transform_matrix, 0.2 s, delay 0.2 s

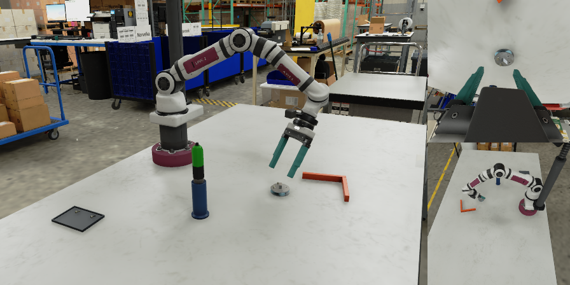R 435 -44 68, -25 -47 -85, 89 -45 -2, 68. Camera 748 -943 504, -49 80 -35, 86 51 -3
matrix: 0.371 0.894 -0.251 0.435 0.762 -0.448 -0.467 -0.044 -0.530 -0.018 -0.848 0.068; gripper: 0.068

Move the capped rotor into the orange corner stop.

matrix: 0.703 0.701 -0.118 0.439 0.692 -0.713 -0.111 -0.060 -0.162 -0.004 -0.987 0.065
